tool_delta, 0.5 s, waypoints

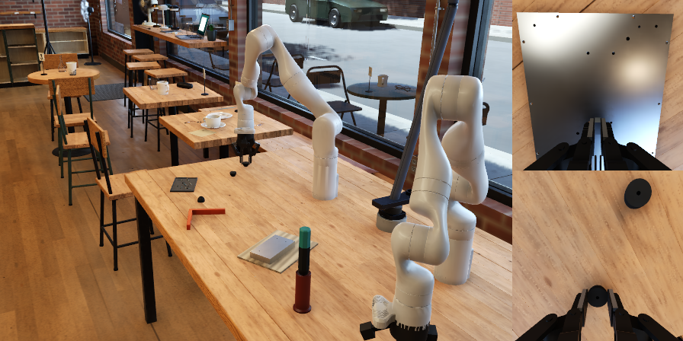R -46 780 2245, 0 100 0, -100 0 6, 27. L 309 779 874, 0 100 1, 17 -1 98, 7. Camera 1576, 0 35 94, 100 0 0

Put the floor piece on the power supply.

R500500500501501500474 L500499483500500501493
